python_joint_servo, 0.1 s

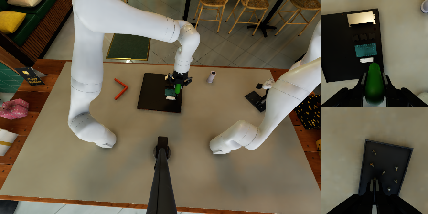R joints -33 42 21 107 -25 35 113, 364 -653 28, 0 0 -100, 69 -72 0, 2. L joints 39 36 -23 85 15 62 -55, 365 -77 178, 0 -1 -100, -17 -98 1, 31. Camera -98 3 805, 45 2 -89, 5 -100 0
right.servo_j([-0.571, 0.738, 0.366, 1.870, -0.433, 0.613, 1.971])
right.gripper.move(0.002)
left.servo_j([0.676, 0.622, -0.407, 1.482, 0.258, 1.083, -0.957])
left.gripper.move(0.031)

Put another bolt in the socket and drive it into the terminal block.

right.servo_j([-0.570, 0.740, 0.366, 1.870, -0.434, 0.611, 1.971])
right.gripper.move(0.000)
left.servo_j([0.677, 0.625, -0.405, 1.490, 0.262, 1.072, -0.959])
left.gripper.move(0.022)
